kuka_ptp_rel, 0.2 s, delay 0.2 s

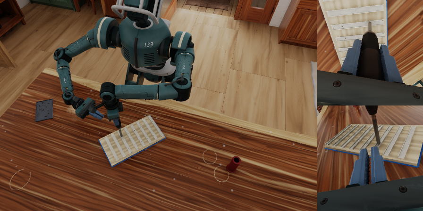R joints 34 58 -55 104 -35 40 -91, 435 -108 84, 17 97 -18, 98 -17 1, 5. L joints 98 15 -89 84 -82 94 9, 476 17 172, 0 0 -100, -86 -50 0, 28. Torso joints 300. Base. Camera 978 407 1072, -57 -20 -80, -32 95 -1

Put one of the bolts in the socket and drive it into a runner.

R: PTP_REL {A1 0.03, A2 -0.05, A3 -0.02, A4 -0.09, A5 0.00, A6 0.05, A7 0.01}
R: GRIP(7.6)
L: PTP_REL {A1 -0.37, A2 0.12, A3 -0.23, A4 0.34, A5 -0.29, A6 -0.38, A7 0.17}
L: GRIP(0.0)
